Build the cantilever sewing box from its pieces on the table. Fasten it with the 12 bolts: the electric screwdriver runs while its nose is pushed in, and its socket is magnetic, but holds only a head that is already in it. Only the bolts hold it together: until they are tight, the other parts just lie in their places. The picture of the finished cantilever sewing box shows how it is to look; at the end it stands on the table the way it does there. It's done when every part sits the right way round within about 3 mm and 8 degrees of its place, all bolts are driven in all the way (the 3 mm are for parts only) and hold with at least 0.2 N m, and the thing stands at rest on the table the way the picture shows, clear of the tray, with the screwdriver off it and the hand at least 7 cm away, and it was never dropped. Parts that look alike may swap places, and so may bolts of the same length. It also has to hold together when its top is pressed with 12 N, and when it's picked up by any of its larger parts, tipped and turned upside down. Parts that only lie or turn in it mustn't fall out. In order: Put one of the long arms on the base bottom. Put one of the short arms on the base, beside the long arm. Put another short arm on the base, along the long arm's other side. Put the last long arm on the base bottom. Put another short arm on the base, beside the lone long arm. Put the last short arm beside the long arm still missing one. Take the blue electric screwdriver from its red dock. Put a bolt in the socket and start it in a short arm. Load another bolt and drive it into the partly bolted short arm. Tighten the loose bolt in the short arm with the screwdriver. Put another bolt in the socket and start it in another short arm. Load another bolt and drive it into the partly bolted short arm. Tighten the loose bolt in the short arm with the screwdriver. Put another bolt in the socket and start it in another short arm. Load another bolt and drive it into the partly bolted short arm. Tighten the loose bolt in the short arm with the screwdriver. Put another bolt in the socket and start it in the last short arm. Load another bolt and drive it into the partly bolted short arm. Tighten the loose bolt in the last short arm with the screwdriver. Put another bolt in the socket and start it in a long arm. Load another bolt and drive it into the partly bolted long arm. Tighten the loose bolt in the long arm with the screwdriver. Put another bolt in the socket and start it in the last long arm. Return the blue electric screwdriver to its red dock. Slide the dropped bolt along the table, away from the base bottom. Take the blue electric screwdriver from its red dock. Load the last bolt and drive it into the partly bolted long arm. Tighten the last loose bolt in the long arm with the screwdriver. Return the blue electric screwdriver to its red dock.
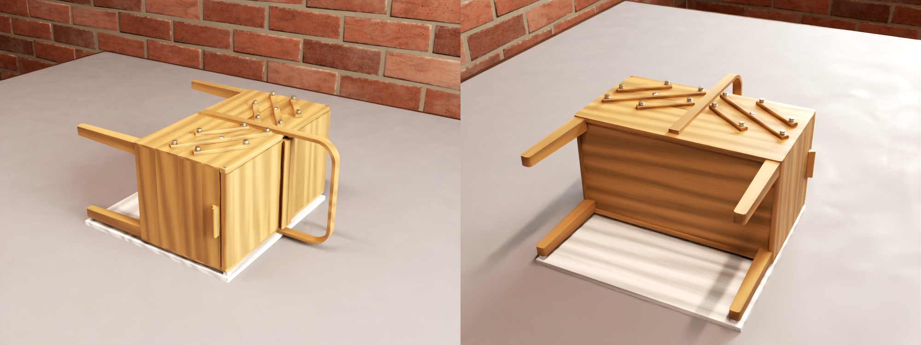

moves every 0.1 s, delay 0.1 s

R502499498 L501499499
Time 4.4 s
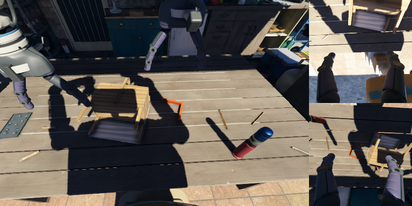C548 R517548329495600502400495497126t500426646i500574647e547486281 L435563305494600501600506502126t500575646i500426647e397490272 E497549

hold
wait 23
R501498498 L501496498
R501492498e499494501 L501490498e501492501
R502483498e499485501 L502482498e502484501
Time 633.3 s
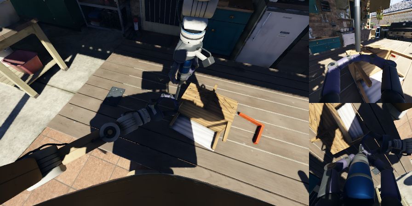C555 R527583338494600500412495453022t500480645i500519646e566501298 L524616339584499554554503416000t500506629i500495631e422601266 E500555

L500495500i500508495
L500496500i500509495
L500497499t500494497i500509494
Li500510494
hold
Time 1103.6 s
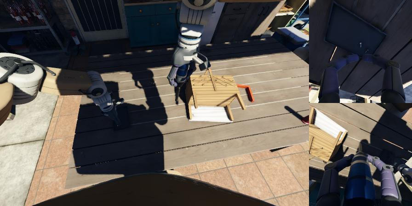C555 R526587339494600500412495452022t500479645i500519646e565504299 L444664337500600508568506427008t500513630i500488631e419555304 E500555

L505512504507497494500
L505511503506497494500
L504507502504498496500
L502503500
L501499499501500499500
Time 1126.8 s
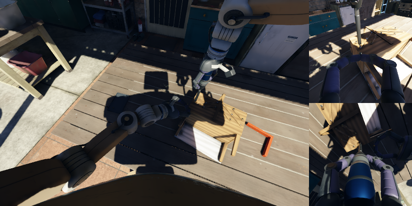C555 R553602349493600501412495452022t500479645i500518646e583513303 L538629341578537551553505416000t500507630i500494630e444600265 E500555

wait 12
R500498498
R500500498
R499501498
R499500498
hold
hold
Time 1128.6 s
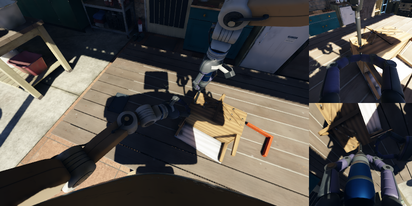C555 R553603349493600501412495452022t500479645i500518646e583513303 L538629341578537551553505416000t500507630i500494630e444600265 E500555

hold
hold
hold
hold
hold
R499498498
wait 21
R499499499
R500500499
R500500499
R500500499
hold
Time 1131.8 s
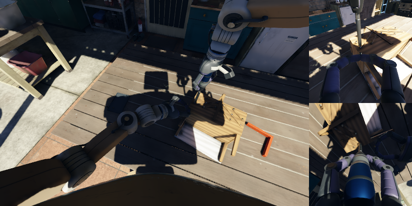C555 R553604349493600501412495452022t500479645i500519646e583514303 L538629341578537551553505416000t500507630i500494630e444600265 E500555

R500498498
R500498497
hold
R499498497
R498498497
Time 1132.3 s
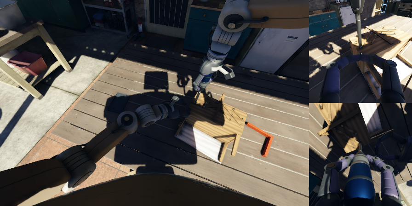C555 R554604348493600501412494452022t500480645i500519646e584514303 L538629341578537551553505416000t500507630i500494630e444600265 E500555

R498498499
hold
R500498499
hold
hold
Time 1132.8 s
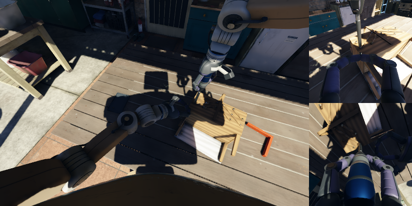C555 R553605349493600501412495452022t500480645i500519646e583514303 L538629341578537551553505416000t500507630i500494630e444600265 E500555

R500499498
R500500498
R500501498
R500502498
hold
R500502498
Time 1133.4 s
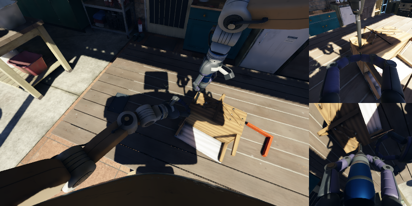C555 R554605349493600501412494452022t500480645i500519646e584514303 L538629341578537551553505416000t500507630i500494630e444600266 E500555

R500502498
R500502498
R500502498
hold
hold
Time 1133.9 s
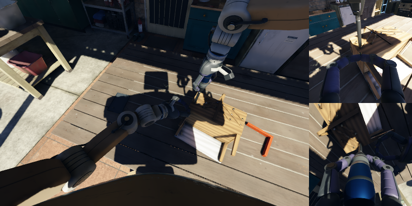C555 R554605349493600501412494452022t500480645i500519646e584515303 L538629341578536551553505416000t500507630i500494630e444600266 E500555

hold
hold
hold
hold
hold
